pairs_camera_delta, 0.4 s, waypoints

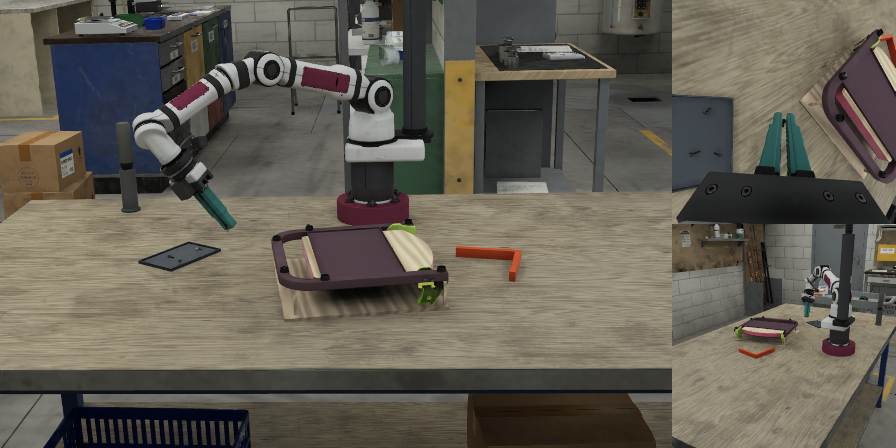R -220 -3 1889, 58 73 38, 68 -17 -71, 6. Camera 635, -3 -96 -29

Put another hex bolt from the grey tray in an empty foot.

position x=+35 y=-8 z=-27 rotation rx=+11.8 ry=+20.8 rz=-7.5 grip=-6
